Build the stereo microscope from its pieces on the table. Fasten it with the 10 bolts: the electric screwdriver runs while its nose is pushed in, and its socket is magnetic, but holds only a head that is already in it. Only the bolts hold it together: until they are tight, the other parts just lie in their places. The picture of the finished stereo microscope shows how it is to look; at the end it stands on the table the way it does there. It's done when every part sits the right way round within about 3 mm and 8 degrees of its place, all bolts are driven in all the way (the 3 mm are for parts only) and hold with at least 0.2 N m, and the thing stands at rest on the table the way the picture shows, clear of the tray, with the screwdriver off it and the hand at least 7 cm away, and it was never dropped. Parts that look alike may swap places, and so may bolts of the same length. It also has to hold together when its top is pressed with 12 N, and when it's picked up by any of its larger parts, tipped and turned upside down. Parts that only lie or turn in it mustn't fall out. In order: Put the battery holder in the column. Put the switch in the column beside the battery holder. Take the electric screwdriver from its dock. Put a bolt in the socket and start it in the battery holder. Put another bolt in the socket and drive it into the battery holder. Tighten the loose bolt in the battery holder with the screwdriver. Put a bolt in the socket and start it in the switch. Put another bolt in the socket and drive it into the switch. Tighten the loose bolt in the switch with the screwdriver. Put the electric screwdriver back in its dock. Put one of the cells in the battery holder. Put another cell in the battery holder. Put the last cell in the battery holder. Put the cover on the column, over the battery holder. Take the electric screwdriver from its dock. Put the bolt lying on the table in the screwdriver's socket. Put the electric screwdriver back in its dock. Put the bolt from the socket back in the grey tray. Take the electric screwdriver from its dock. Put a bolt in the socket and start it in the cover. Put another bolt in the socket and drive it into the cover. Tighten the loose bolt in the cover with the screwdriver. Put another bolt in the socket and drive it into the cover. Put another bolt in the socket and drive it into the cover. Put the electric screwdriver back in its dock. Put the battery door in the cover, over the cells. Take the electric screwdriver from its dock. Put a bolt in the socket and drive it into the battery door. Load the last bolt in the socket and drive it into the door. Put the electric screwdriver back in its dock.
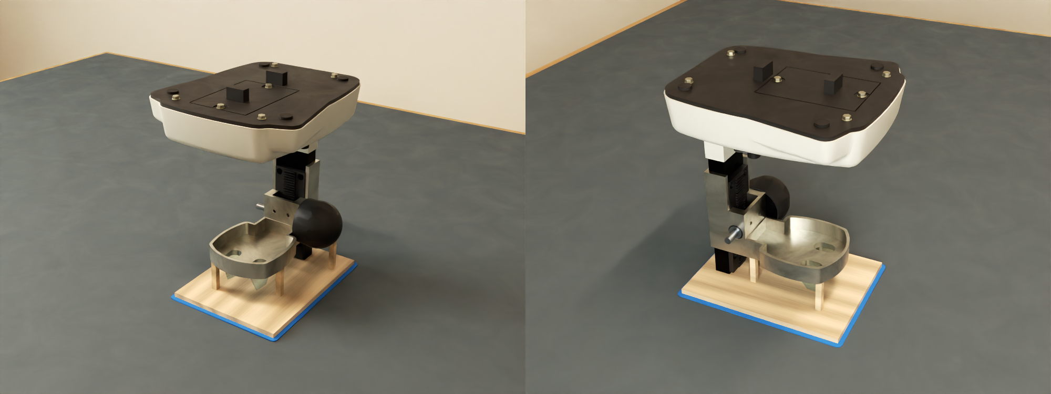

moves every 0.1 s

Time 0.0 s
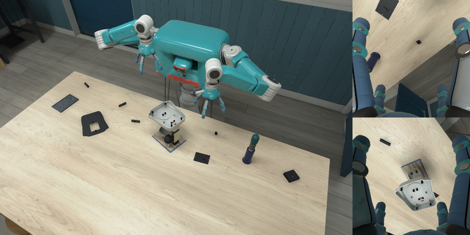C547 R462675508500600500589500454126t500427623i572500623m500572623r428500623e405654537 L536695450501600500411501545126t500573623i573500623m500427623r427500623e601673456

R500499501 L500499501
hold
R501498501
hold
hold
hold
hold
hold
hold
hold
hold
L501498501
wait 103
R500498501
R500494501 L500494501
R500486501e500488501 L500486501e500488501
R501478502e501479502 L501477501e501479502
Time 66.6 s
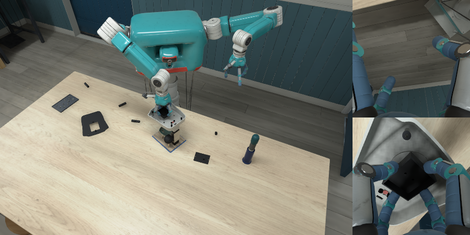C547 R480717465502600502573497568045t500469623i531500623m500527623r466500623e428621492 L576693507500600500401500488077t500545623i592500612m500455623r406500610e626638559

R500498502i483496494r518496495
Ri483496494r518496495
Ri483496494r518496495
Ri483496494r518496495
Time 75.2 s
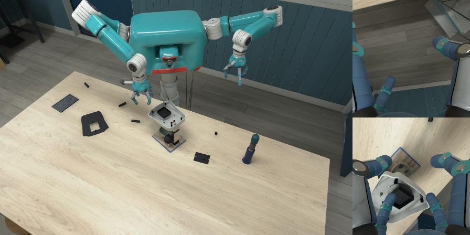C547 R451702474501600501573499568071t500458623i542500623m500542623r457500623e399608504 L576693507500600500401500488077t500545623i592500612m500455623r406500610e626638559

R450486515e438512520
R450485516e441513525
R450485517500499501500e442519530
R450486517
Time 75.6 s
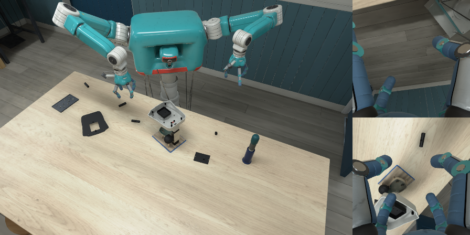C547 R432697480501600501573499568071t500458623i542500623m500542623r457500623e372614515 L576693507500600500401500488077t500545623i592500612m500455623r406500610e626637559

R452488516500500501500e455522536
R462490513
R475493509
R487495504
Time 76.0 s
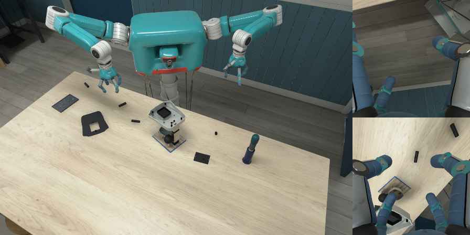C547 R413693486501600500573499568071t500458623i542500623m500542623r457500623e356622528 L576693507500600500401500488077t500545623i592500612m500455623r406500610e626637559

hold
hold
hold
hold
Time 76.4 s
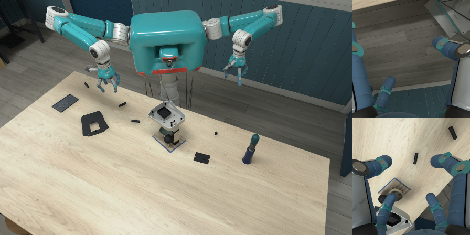C547 R412693486500600500573499568071t500458623i542500623m500542623r457500623e356623529 L576693507500600500401500488077t500545623i592500612m500455623r406500610e626637559

B500500498
R497498503500501500500 L497498498500501500500 B500500488
R491498508500503500500 L493498492500503500500 B499500472
R484499514500505500500 L486498485500505500500 B499500456
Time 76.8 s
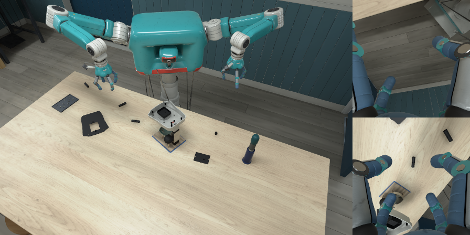C547 R407693490500600501577499564071t500458623i542500623m500542623r457500623e353624536 L572693502500600500400500493077t500545623i592500612m500455623r406500610e625637552

R480499518500506500500 L481498483500506500500 B499498445
R481499517500506500500 L481499483500506500500 B499497436
R485499515500505500500 L483499487499505500500 B499496429
R489498513500504501500 L486498493499503500500 B499494428
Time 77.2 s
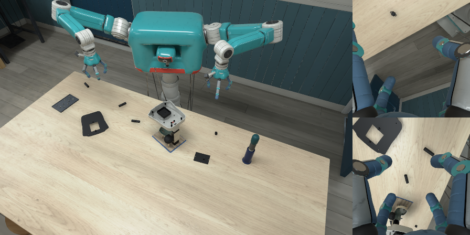C547 R386693517501600500592499539071t500458623i542500623m500542623r457500623e344632571 L547693481500600500403500523077t500545623i592500612m500455623r406500610e614638518

R492498507 L490498497 B499492432
R496499501500500500500 L496499501 B499490438
R500499495500498500500 L502499504500499500500 B498488450
R503498488500496500500 L510499507500497500500 B498487465
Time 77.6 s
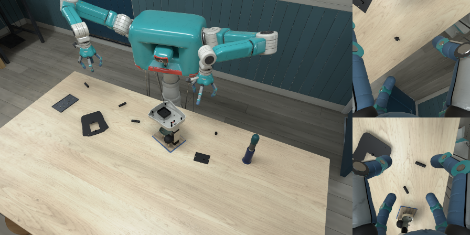C547 R377693534500600500597500524071t500458623i542500623m500542623r457500623e346633598 L530693472501600500408501538077t500545623i592500612m500455623r406500610e600638493

R506498482500495500500 L517499510500495500500 B497485480
R507499478500494500500 L520499511500493500500
R508498479500494500500 L520498511500494500500
R506497486500496500500 L514498509500496500500
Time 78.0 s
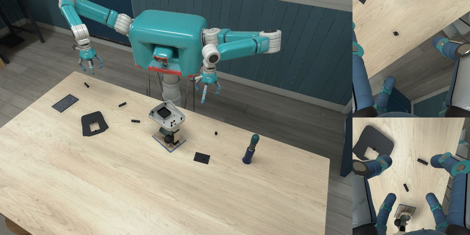C547 R379693528500600500596499529071t500458623i542500623m500542623r457500623e348627592 L535693474500600500405501532077t500545623i592500612m500455623r406500610e605637496

R503498493500498500500 L507498505500498500500
R501499497 L502498503500499500500
hold
R500498500 L501499501
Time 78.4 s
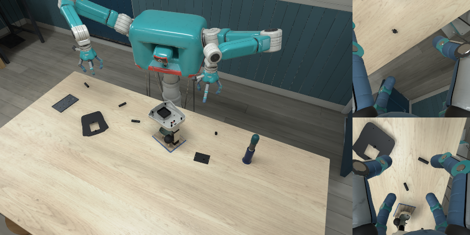C547 R380693526500600501595499531071t500458623i542500623m500542623r457500623e349625590 L537693476500600500405500530077t500545623i592500612m500455623r406500610e606637498

hold
hold
hold
B500500500
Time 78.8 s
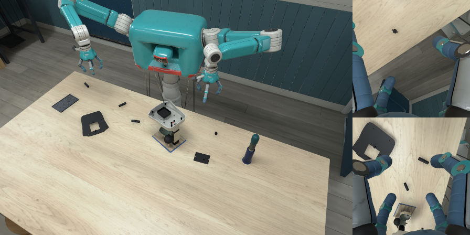C547 R380693526500600500595499531071t500458623i542500623m500542623r457500623e349625590 L537693476500600500405500531077t500545623i592500612m500455623r406500610e607637498

hold
hold
R501498501
R501498501 L501498502
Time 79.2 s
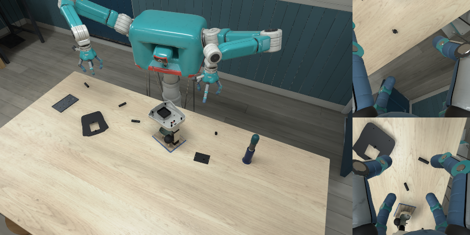C547 R380693526500600500595499531071t500458623i542500623m500542623r457500623e349625590 L537693476500600500405501531077t500545623i592500612m500455623r406500610e606637498

hold
hold
Lt500504501i501500499m500496501r500500499
Lt500512502i494500504m500488502r507500505
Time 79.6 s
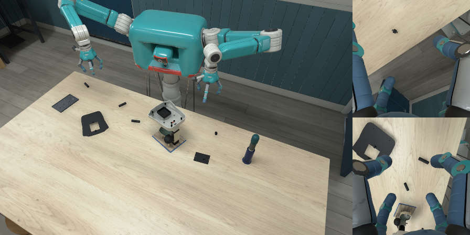C547 R380693526500600500595499531071t500458623i542500623m500542623r457500623e349625590 L537693476500600500405501531078t500546624i592500612m500454624r406500611e606637498

Lt500520501i486500508m500479501r515500510
Lt500523499i483500509m500477499r518500510
Lt500515499i488500506m500483498r513500507
Lt500509498i495500502r506500502
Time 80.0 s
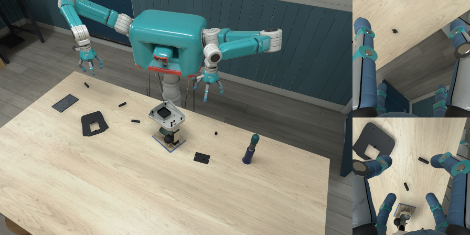C547 R380693526500600500595499531071t500458623i542500623m500542623r457500623e349625590 L537693476500600500405501531126t500571624i571500625m500429624r428500625e606637498

Lt500504499i500500499r501500499
Lt500501500i503500498r498500498
Lt500500499i503500497r497500497
Lt500499500i504500497r496500497
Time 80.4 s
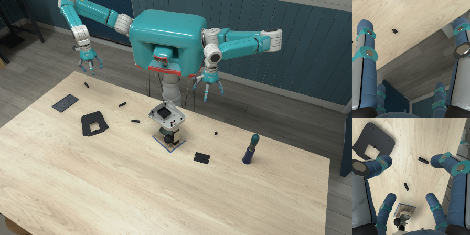C547 R380693526500600500595499531071t500458623i542500623m500542623r457500623e349625590 L537693476500600500405500531126t500572623i570500626m500428623r430500626e606637498

hold
hold
hold
hold
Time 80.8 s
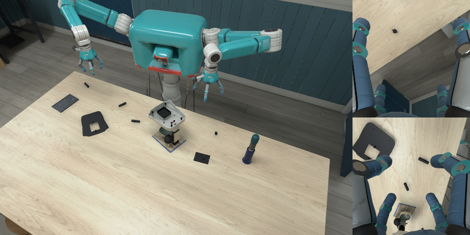C547 R380693526500600500595499531071t500458623i542500623m500542623r457500623e349625590 L537693476500600500405501531126t500572623i573500623m500428623r428500623e607637498

L501499501t500497500i497500500m500503500r503500500
L502506499500499500500t500488500i488500500m500511500r512500500
L504514497500497500500t500488500i488500500m500511500
L509527493500495500500t500490499i489500499m500510499r511500499
